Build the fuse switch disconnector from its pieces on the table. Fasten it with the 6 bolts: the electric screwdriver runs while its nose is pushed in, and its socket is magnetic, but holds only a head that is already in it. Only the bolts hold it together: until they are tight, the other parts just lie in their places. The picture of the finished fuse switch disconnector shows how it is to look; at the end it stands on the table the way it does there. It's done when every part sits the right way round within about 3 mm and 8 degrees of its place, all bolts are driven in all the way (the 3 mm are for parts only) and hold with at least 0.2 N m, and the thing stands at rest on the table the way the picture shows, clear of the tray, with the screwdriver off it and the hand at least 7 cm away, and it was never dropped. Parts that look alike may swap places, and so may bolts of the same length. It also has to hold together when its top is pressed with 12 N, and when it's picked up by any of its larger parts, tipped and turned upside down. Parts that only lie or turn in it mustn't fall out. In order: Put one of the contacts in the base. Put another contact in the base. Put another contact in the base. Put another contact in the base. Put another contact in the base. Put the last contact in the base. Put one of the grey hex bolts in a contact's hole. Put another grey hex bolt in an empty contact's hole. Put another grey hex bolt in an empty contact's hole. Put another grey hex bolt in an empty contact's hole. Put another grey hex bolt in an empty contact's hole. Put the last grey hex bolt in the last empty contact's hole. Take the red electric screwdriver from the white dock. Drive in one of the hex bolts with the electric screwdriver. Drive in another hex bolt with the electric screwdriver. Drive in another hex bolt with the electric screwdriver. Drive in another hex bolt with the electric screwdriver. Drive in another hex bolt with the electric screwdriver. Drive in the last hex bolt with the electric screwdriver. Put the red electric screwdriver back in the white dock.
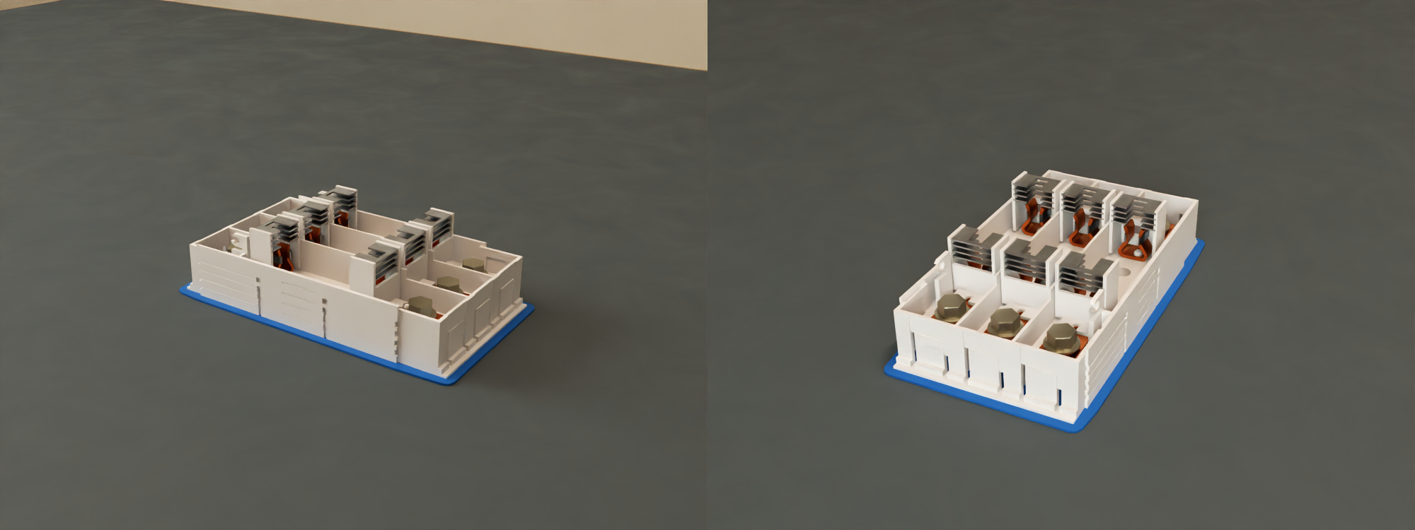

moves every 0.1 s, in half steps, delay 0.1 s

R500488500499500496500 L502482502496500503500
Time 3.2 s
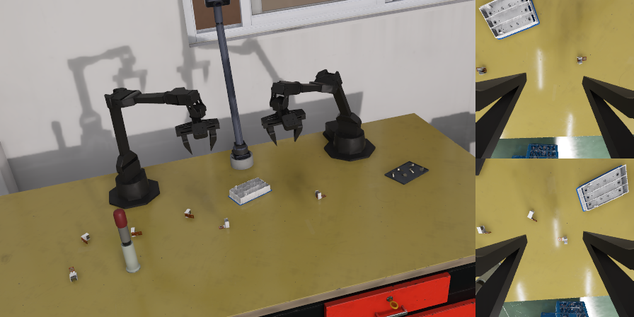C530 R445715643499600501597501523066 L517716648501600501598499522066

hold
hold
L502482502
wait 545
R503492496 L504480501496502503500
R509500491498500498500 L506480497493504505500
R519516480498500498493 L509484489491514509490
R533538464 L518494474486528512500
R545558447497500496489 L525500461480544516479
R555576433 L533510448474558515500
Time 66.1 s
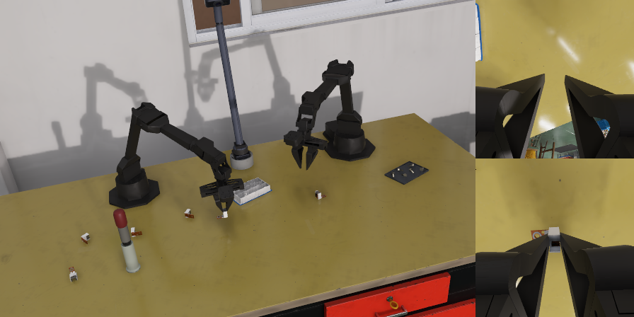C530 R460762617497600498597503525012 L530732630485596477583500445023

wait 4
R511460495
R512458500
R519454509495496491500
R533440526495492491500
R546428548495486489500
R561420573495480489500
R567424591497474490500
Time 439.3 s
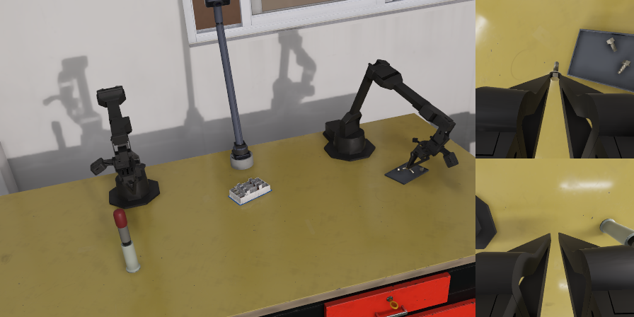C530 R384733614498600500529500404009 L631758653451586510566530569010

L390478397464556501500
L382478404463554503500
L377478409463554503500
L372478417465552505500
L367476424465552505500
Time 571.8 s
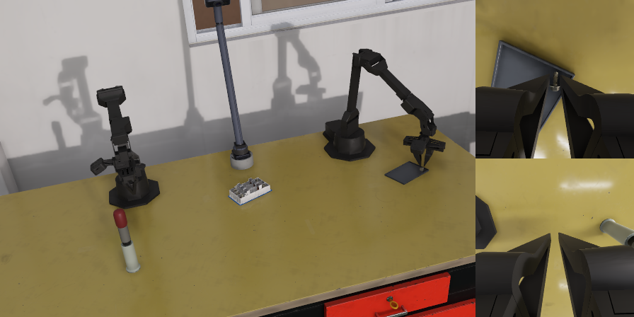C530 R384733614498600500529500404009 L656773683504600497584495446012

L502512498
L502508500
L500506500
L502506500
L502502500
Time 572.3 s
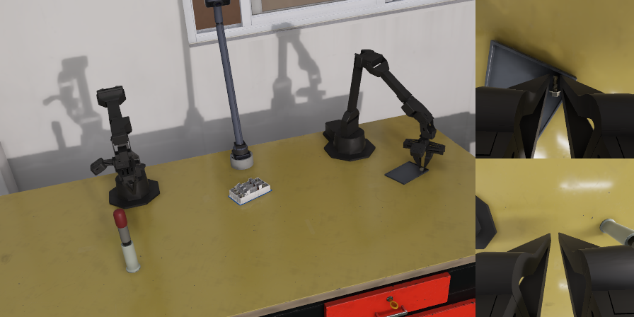C530 R384733614498600500529500404009 L656776683504600497584495446012

hold
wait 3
L502500500498500500488
hold
hold
hold
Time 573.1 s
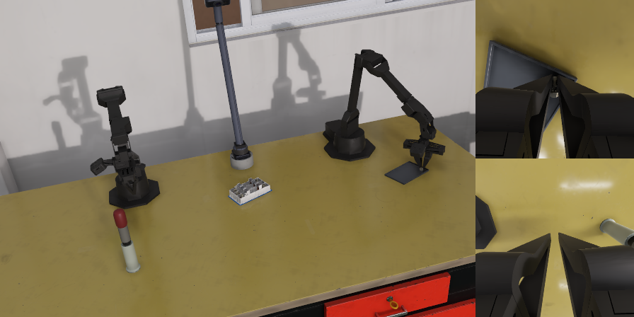C530 R384733614498600500529500404009 L656776682504600497584495446005

L502496500
L506486497499500496500
L509474493497500496500
L511462493
L511450493495500493500
L513440492
L511440493
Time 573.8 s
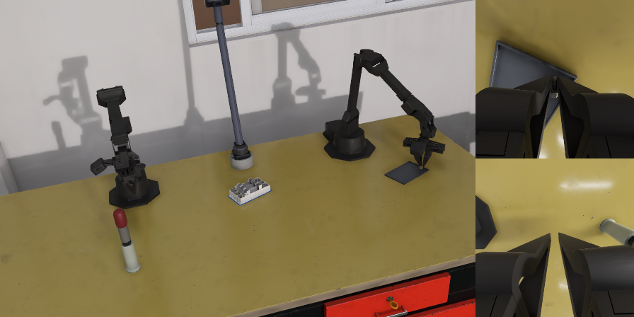C530 R384733614498600500529500404009 L656774683504600497584495445004

L511448493
L511460493
hold
L511474491
hold
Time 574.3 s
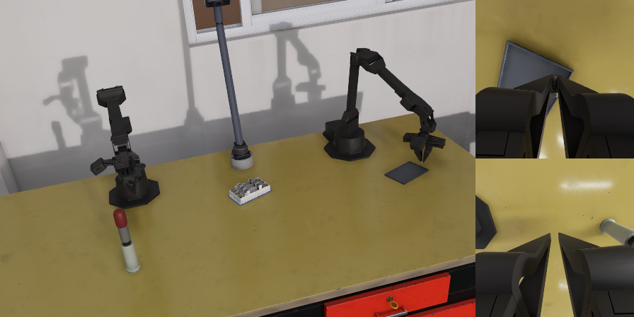C530 R384733614498600500529500404009 L656769683504600497584495445004

hold
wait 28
L509480493497498496500
L505484495
L498490498496494497500
L490494497494488497500
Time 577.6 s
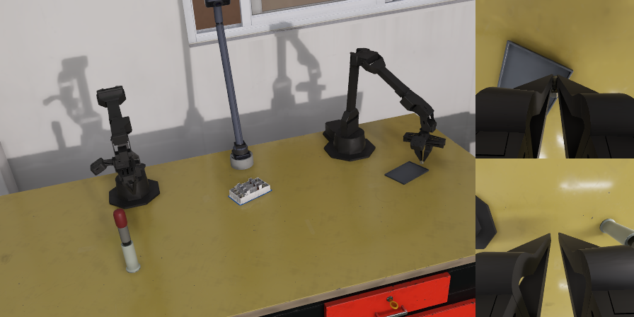C530 R384733614498600500529500404009 L656769683505600497584495446004

L486498498494482497500
L486496496494484497500
L491492495494488497500
hold
hold
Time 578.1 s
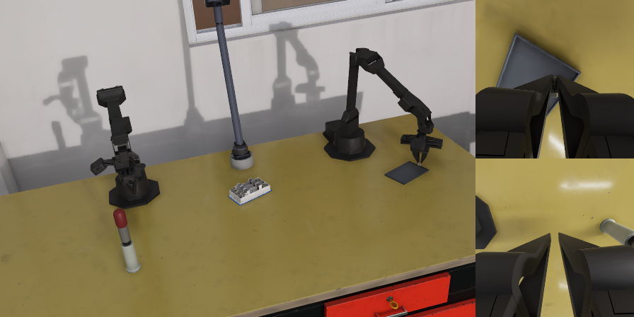C530 R384733614498600500529500404009 L653770683504600497589495455004

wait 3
L501488496
L501494496496500497500
L501500496498500500500
L501506496
L500514498
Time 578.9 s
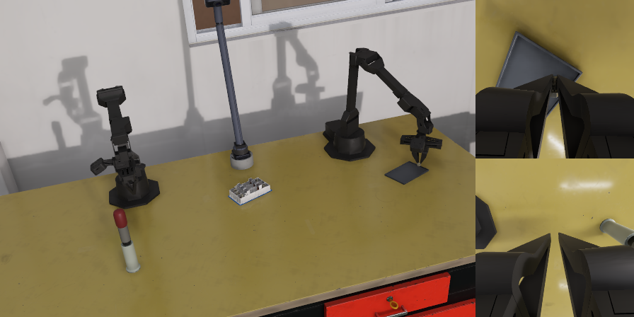C530 R384733614498600500529500404009 L653771683504600496589495455004

L500520498
L500522498
L500520498
L500516498
L500510498
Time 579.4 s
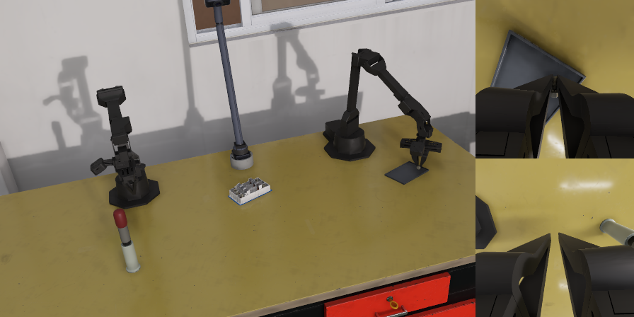C530 R384733614498600500529500404009 L653775683504600496589495455004

L500508498
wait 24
L498500500500498500500
hold
hold
hold
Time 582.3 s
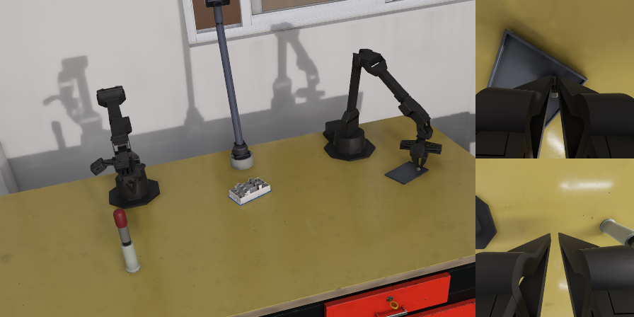C530 R384733614498600500529500404009 L653776683504600496590495456004

L498500500500500500514
L498500500500500500506
L498500500
hold
L500498498
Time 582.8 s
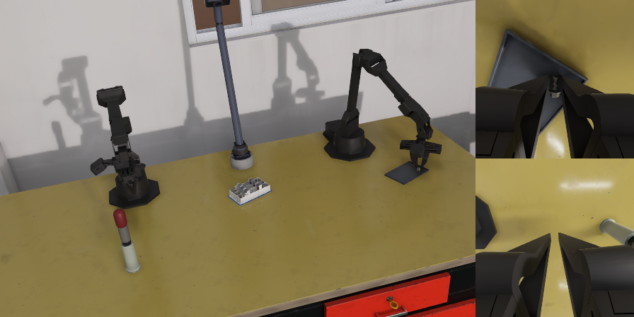C530 R384733614498600500529500404009 L653776683504600496590495456011

L505488495496500497500
L509476489495502495500
L510462487
L510448487497500496505
L504430484503502494500
L496422481513502496500
L485430478531504494500
L479446473550504490500
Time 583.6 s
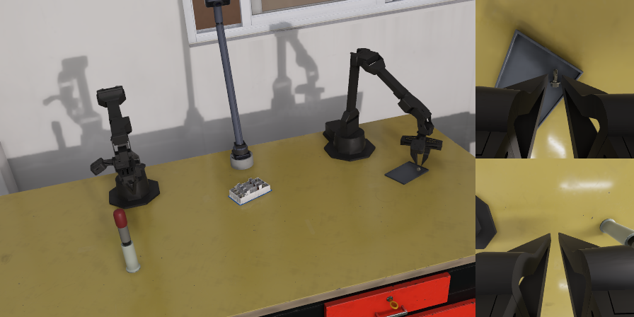C530 R384733614498600500529500404009 L652770682503600500589497455016

L478470467561504480500
L483490463564504470500
L489504458558504461500
L496512457546506458500
L499512464531506466500
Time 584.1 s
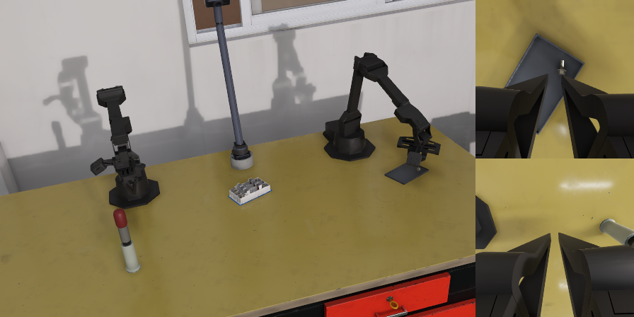C530 R384733614498600500529500404009 L647766677516591538590503456016

L504506472517506476500
L506500483
hold
hold
L505492491499500496500
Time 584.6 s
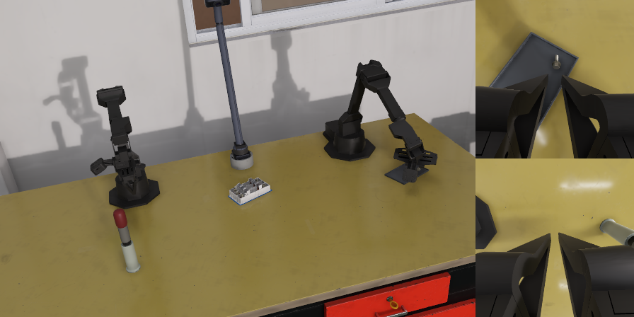C530 R384733614498600500529500404009 L646769673530581550588497453016

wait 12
L503490492
hold
hold
hold
hold
hold
hold
hold
L504494497
L504496501498500498500
L509506509
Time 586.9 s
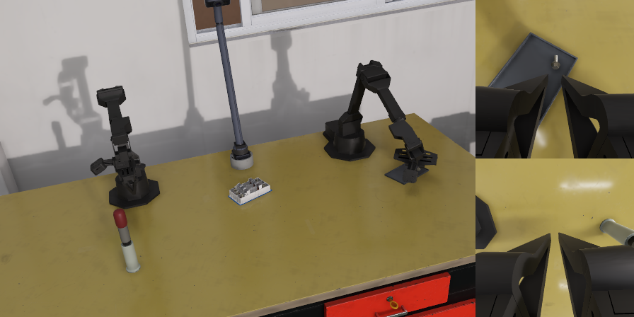C530 R384733614498600500529500404009 L647769673531580551588496453016

L514516518498498500500
L517522524498496500500
L518526529
L515524524
L510520517500498498500
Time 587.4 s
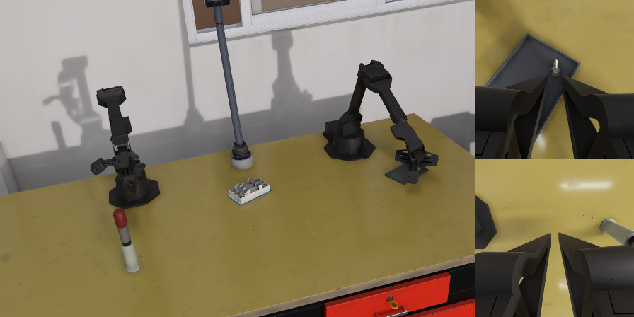C530 R384733614498600500529500404009 L649773677530581551589496455016

L507516511
L505512505
L504510503
L504508501
L502506500
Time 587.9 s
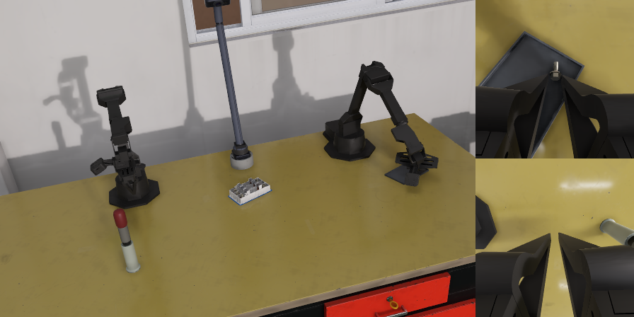C530 R384733614498600500529500404009 L650776679529581551589496455016

L502504502
hold
hold
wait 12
L502502502498498500484
hold
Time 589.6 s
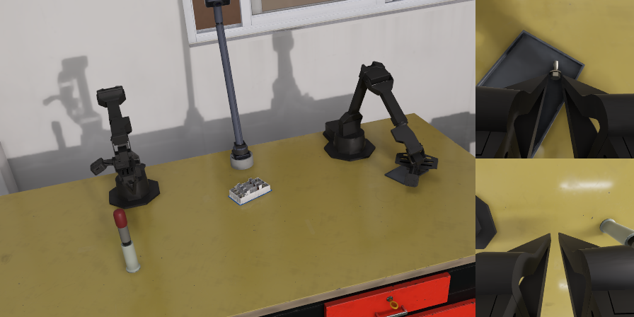C530 R384733614498600500529500404009 L650777678530580551589496454016

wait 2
L502496498
L505484493496500497500
L506472489494500497500
L506460489
L506448489
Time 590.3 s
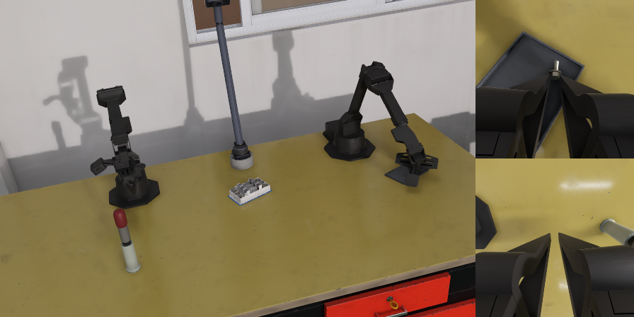C530 R384733614498600500529500404009 L650776679530580552589496454010

L506440489
L506444489
L506452489
hold
hold
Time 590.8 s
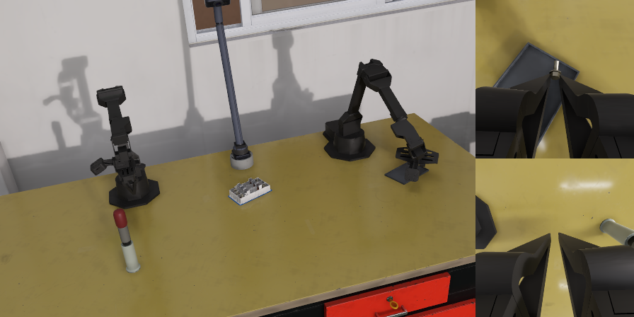C530 R384733614498600500529500404009 L650770679530580552589496454010

hold
hold
hold
hold
hold
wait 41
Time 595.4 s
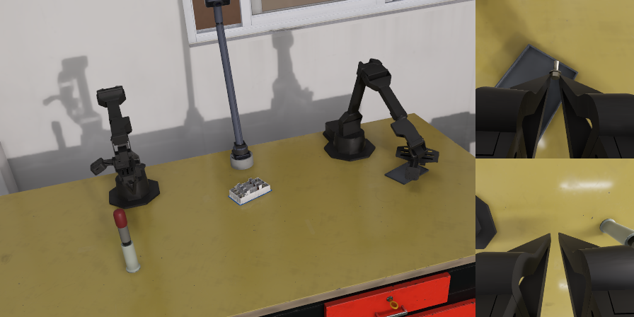C530 R384733614498600500529500404009 L650769679530580552589496455010

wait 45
L501482490
L496482485494502499500
L481482475493508505500
L460480454490518513500
L434476433489528521500
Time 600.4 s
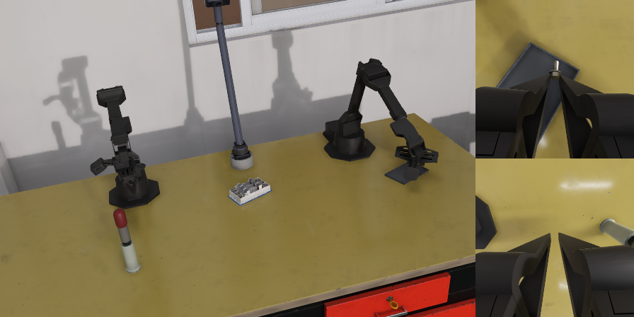C530 R384733614498600500529500404009 L648769678529581551588498453010

L408472415486536528500
L389470409484542532500
L377468409483544536500
L370466414483546536500
L367466422483546536500
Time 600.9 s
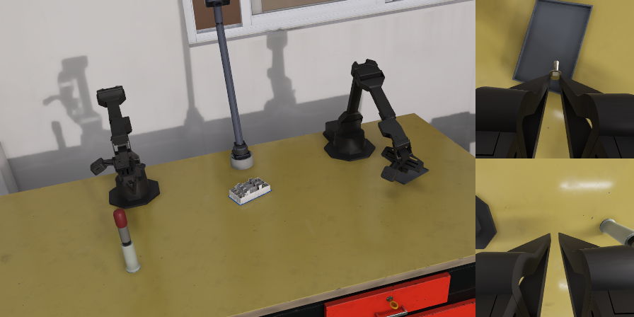C530 R384733614498600500529500404009 L628768663522589540571514431010

L364472430485546536500
L359484437487546537500
L358492443487546537500
L355494451487546537500
L352494456489546537500
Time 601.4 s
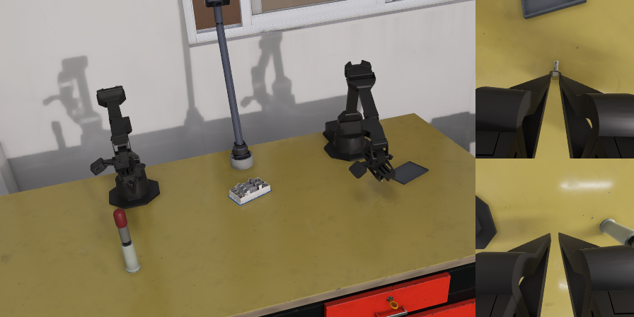C530 R384733614498600500529500404009 L600767652509595530539524411010

L349488464489546537500
L348484472489546537500
L347480482487546539500
L346476490487546539500
L347474496487544539500
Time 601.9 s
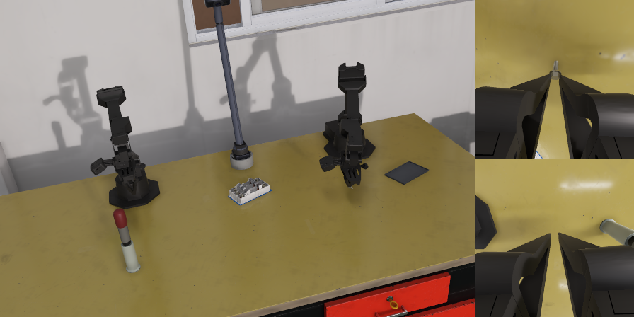C530 R384733614498600500529500404009 L571766648493597525500525403010

L348470502487544537500
L347468510489544537500
L349466516489544537500
L350466525489544537500
L353468531489544539500
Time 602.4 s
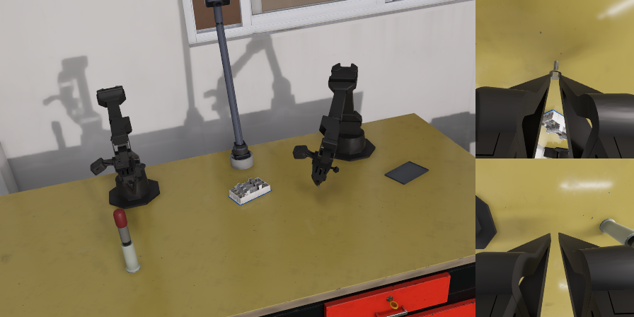C530 R384733614498600500529500404009 L541762651477594524464515408010

L356470540489544539500
L359472546491542539500
L362472554491542539500
L363470561491540539500
L366470565491540539500
